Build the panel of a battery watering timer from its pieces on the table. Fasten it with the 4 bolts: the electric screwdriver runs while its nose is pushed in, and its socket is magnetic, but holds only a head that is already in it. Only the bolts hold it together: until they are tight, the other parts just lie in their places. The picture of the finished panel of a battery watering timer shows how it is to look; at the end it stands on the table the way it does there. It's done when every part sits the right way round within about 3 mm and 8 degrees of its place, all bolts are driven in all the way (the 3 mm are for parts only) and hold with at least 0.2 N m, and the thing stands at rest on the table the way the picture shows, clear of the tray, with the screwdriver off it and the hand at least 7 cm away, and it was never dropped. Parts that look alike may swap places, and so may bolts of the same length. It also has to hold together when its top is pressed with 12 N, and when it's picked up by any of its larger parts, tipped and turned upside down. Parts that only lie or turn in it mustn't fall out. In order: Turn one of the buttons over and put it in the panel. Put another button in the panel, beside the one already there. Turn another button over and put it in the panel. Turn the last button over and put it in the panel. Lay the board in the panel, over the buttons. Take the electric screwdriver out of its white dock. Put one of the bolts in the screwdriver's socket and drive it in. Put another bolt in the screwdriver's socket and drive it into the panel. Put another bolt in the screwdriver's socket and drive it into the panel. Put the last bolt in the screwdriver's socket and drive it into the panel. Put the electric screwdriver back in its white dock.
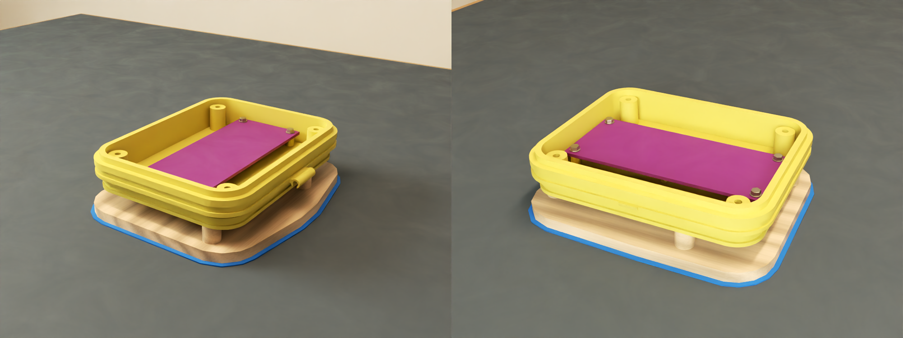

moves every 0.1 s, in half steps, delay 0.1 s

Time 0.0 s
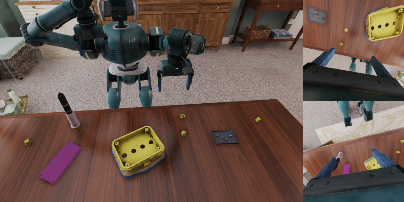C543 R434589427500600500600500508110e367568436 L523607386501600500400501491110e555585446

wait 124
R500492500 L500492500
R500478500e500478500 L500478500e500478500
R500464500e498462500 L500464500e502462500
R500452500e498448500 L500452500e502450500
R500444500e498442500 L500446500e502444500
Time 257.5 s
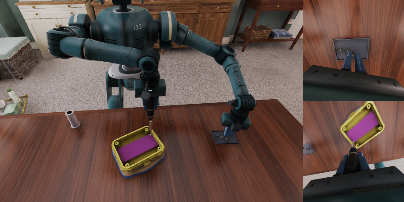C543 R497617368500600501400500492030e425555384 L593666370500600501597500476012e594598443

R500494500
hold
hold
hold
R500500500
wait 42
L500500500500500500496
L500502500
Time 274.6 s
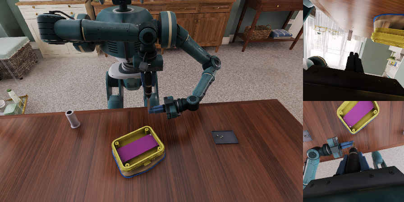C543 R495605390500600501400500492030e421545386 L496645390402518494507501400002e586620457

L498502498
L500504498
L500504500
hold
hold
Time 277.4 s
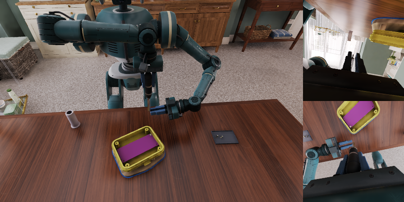C543 R495605389500600501400500492030e420545386 L501646390402520494506497400012e588618459

R478492454 L559512489468508475500
R468500431 L559514485462512471500
R461508416 L560514483459516466500
R456516406 L560514481457520464500
R456518404 L558514483459522465500
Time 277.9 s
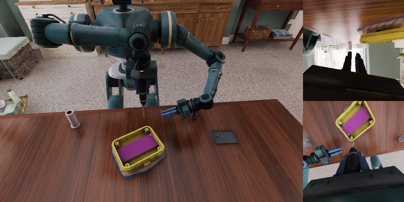C543 R487606373500600501400500492030e413549384 L517650386409542494490466406012e592611458

R456518406 L558514483461524465500
R456518406 L560514483461528465500
R455518408 L562514483463530465500
R457518410 L562512483465532465500
R462522421 L560512483467534465500
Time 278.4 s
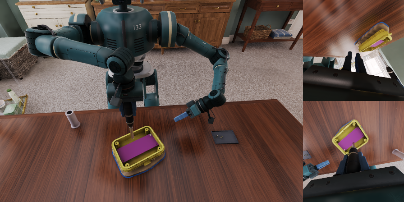C543 R475611348500600502400500492030e410556382 L533653381426567495455445430012e594606455

R469526435 L560512483469536465500
R480528456 L562512483471538465500
R488528475 L562512483473540468500
R495522488 L561512485477540468500
R498514496 L561510485479542466500
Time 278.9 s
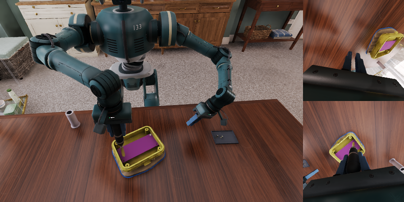C543 R469618335500600501400500492030e411561381 L549656376447585497420449467012e594604451

R500506500 L562510483481544466500
L562510483483546466500
L562510483485546467500
L564508483487548467500
L563508485491548467500
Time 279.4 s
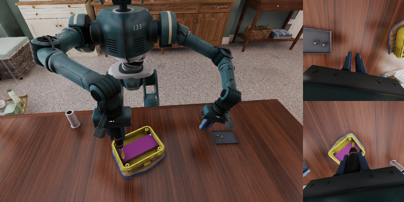C543 R469620335500600501400500492030e411562381 L565658372474597498404475511012e593603446

L562510483495546467500
L553514484496542472500
L545518488498536478500
L533524493499524484500
L518528495501514490500
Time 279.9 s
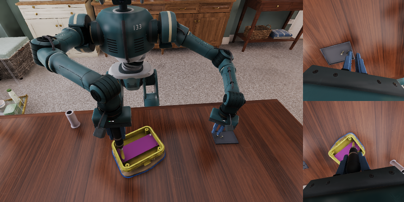C543 R469620335500600501400500492030e411562381 L579662368498600500412498547012e592603442

L508524499500506496500
L502516500
hold
hold
hold
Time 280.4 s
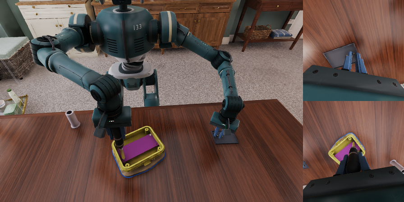C543 R469620335500600501400500492030e411562381 L580666368501600500414501551012e591604442

hold
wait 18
R500500500
R500502500
R500504500
R500506500
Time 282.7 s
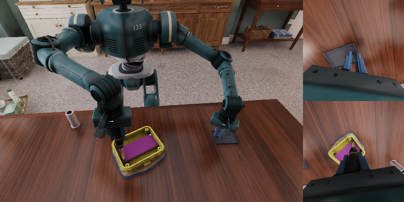C543 R469620335500600501400500492030e411562381 L580666368501600500414501551012e591604442

R500508500
R500508500
R498508500
R498508500
R500508500
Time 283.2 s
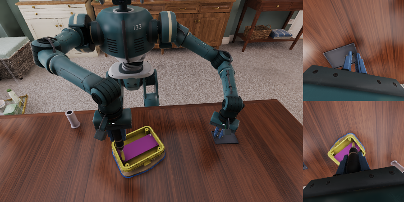C543 R469623335500600501400500492030e410563380 L580666368501600500414501551012e591604442

R500498500
hold
hold
hold
hold
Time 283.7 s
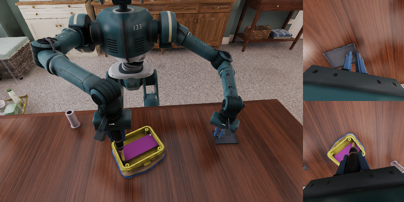C543 R469623335500600501400500492030e411563380 L580666368501600500414501551012e591604442

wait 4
R498500500
hold
R496502500
R496502500
R498502498
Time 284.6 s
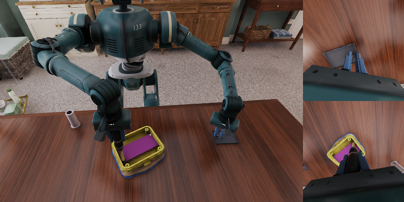C543 R468623334500600501400501492030e410563380 L580666368501600500414501551012e591604442

R502500498
R506500502
R506502504
hold
R500500500
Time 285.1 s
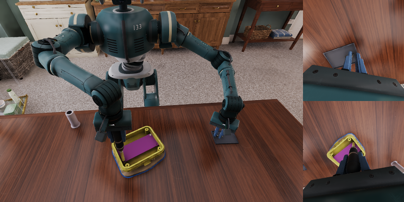C543 R469624335500600501400500492030e411564380 L580666368501600500414501551012e591604442

R500500500
hold
hold
hold
Re498512498
hold
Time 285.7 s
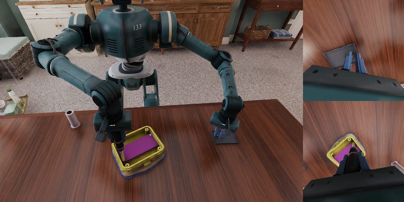C543 R469624335500600501400500492030e411565380 L580666368501600500414501551012e591604442

R500500500
R500504500
R500510500
R500514500
R500516500
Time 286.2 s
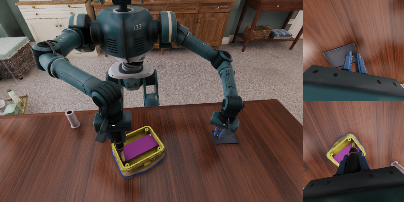C543 R469625335500600501400500492030e410566380 L580666368501600500414501551012e591604442

hold
R500512500
R500514500
R500516500
hold
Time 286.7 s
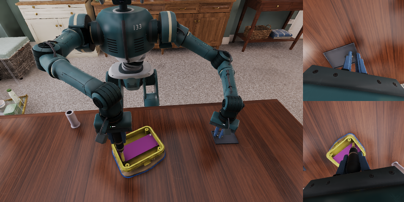C543 R469626335500600501400500492030e410566380 L580666368501600500414501551012e591604442

R500516500
hold
hold
R500516500
hold
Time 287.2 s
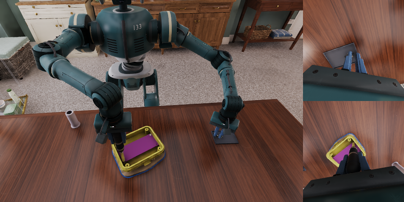C543 R469626335500600501400500492030e411566380 L580666368501600500414501551012e591604442

R500516500
hold
R500516500
hold
R500516500
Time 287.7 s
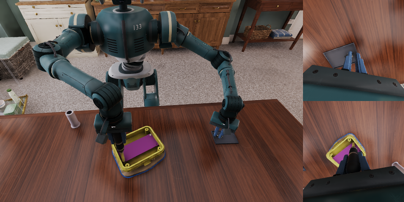C543 R469626335500600501400500492030e411567380 L580666368501600500414501551012e591604442

hold
R500516500
hold
R500516500
hold
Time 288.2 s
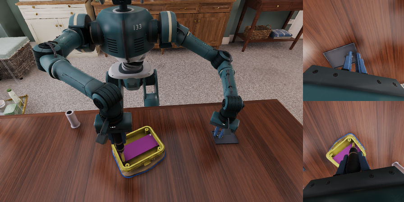C543 R469627335500600501400500492030e411567380 L580666368501600500414501551012e591604442

R500516500
hold
R500516500
hold
R500518500
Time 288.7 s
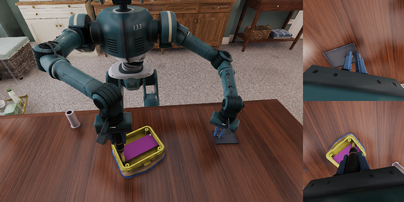C543 R469627335500600501400500492030e411567380 L580666368501600500414501551012e591604442

R500516500
hold
hold
hold
hold
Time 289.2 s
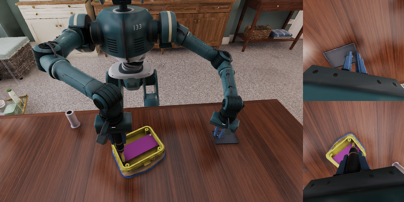C543 R469627335500600501400500492030e411567380 L580666368501600500414501551012e591604442

Re494530498
hold
hold
R500514500
R500510500
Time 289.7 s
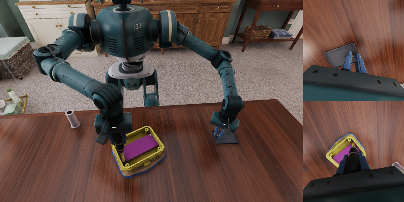C543 R469627335500600501400500492030e410570380 L580666368501600500414501551012e591604442

R500504500
R500496500
R500488500
R500478500
R500460500
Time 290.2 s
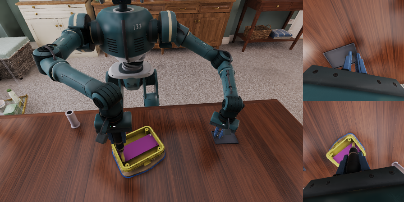C543 R469625335500600501400500492030e410569380 L580666367501600500414501551012e591604442

R500452502
R500462500
R500476500
R500486500
hold
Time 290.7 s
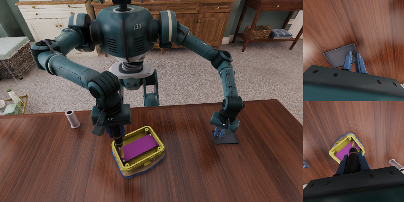C543 R469617335500600501400500492030e410565380 L580666368501600500414501551012e591604442

hold
hold
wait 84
L500500500500500500496
hold
L500502500
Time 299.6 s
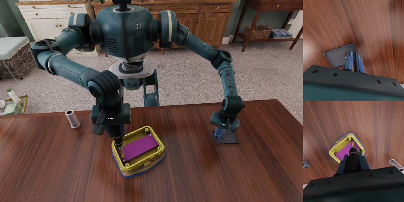C543 R469617335500600501400500492030e410565380 L580666368501600500414501551006e591604442

L500504500500502500500
L500508502500504500500
L500510502
L502512502500504500500
L500512500
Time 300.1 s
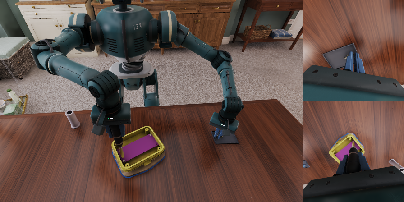C543 R469617335500600501400500492030e410565380 L581668368501600500415501553006e591605442

L500512500
L500510500
L502510500
L502508504
L503504506
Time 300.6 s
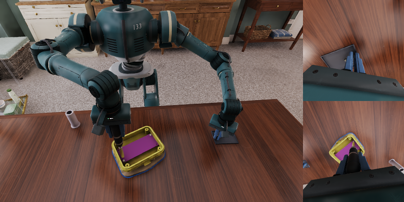C543 R469617335500600501400500492030e410565380 L581671368501600500416500554006e590606442

L505500508
L505500508
L505500508500502500500
L507500511
L507500511
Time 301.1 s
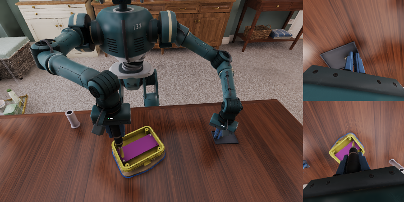C543 R469617335500600501400500492030e410565380 L582671370501600500416501554006e591605444

L507500511
L505498508
L505498508
L505500508
L505502508
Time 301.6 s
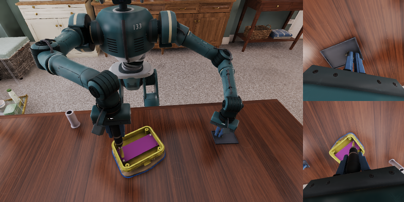C543 R469617335500600501400500492030e410565380 L584671373501600500416501554006e593603446

L503500506
L502500504
hold
L500502500500500500503
L500504498
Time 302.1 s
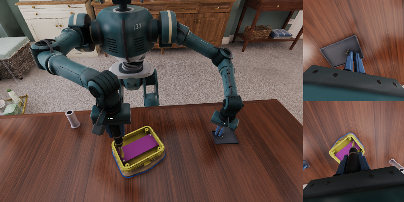C543 R469617335500600501400500492030e410565380 L584671374501600500416501554008e593603447

L500506500
L500506500
L500506500
L500504500
L500504500
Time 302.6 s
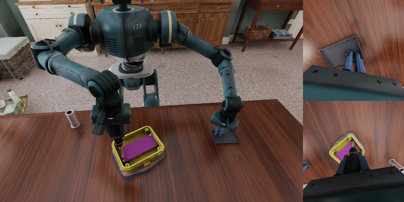C543 R469617335500600501400500492030e410565380 L584672373501600500416501554008e593604447

L500500500
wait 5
L500500500500500500492
hold
hold
hold
hold
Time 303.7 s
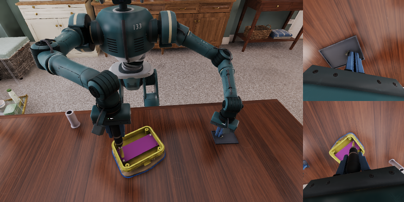C543 R469617335500600501400500492030e410565380 L584672373501600500416501554003e593604447

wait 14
R502494504 L500494500
R505486510 L500484500
R514478527 L496472502500496502500
R522472546 L488464503500490506500
R530470569 L475462506499480512500
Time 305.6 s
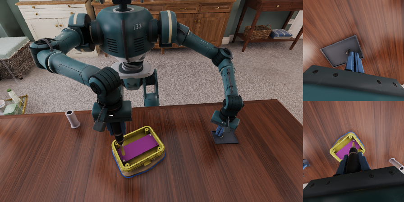C543 R471614339500600501400500492030e409562380 L584669374500600500415500553003e594602447

R539472585 L463466507501472518500
R544476596 L449478510502462524500
R548476598 L441486511504456528500
R548478600 L435490515508452531500
R548478598 L435488513509452533500
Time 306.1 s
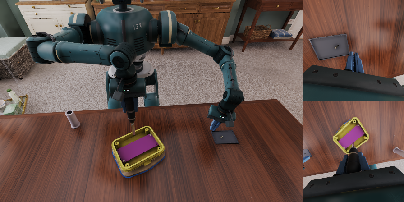C543 R482607362500600501400500492030e411558381 L572662376481598498405482523003e595601451

R548480598 L433488513513454533500
R546484594 L435488513515454533500
R539492582 L435488513517454534500
R529502565 L437488513519456534500
R517508542 L437490513523458534500
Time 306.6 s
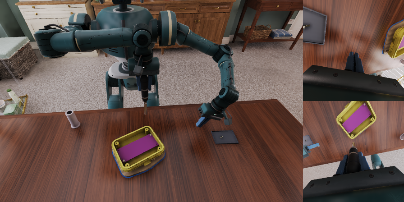C543 R493604385500600501400500492030e419554383 L555659379454589497414454479003e595602455

R508508521 L437488511525460532500
R503504508 L437486511527462532500
L435486513529462535500
L437488513531464535500
L437488513533466533500e497508508
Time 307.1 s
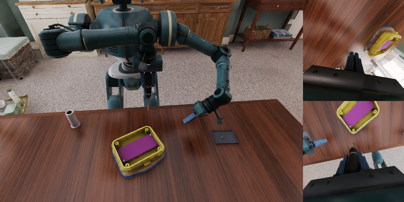C543 R495606390500600501400500492030e421554383 L538656383431572495445443439003e594605458

L437486513535468533500
L439484513535472535500
L439484513537474535500
L439484513539476533500
L439484513541478534500
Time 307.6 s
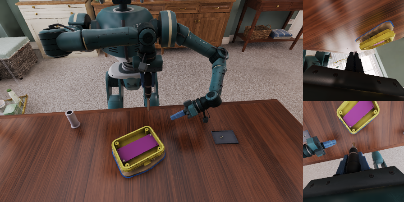C543 R495606390500600501400500492030e421554383 L522653386413549494481457412003e592609459

L439484513541480534500
L441486511541484534500
L441486509540486531500
L445488508532490525500
L449490508525494518500
